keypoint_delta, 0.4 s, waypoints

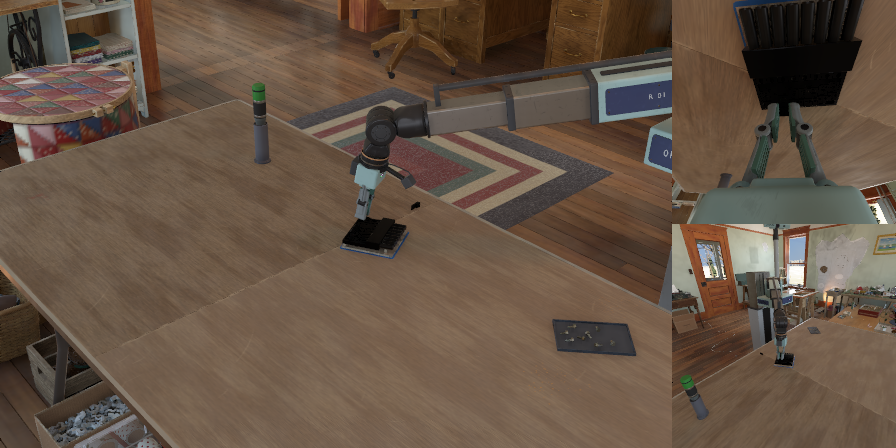R 56 979 1742, -17 98 7, -40 0 -91, 12. Base. Camera 1040, 0 50 86, 100 1 0

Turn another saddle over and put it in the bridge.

R497513502494499495499499503 B500500500
